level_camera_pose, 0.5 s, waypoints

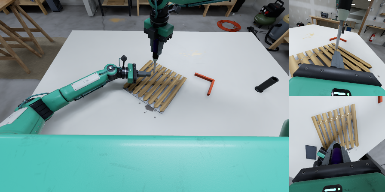R 55 342 456, 1 100 0, 76 -1 -65, 29. L 25 499 450, 98 17 8, 8 1 -100, 0. Base. Camera 607, 0 86 52, 100 0 0
R514586364501600500576499435029 L506625363598517508508501400000 B500500500

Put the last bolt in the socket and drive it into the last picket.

R533591367501600500576499435000 L523631353591541500496509400000
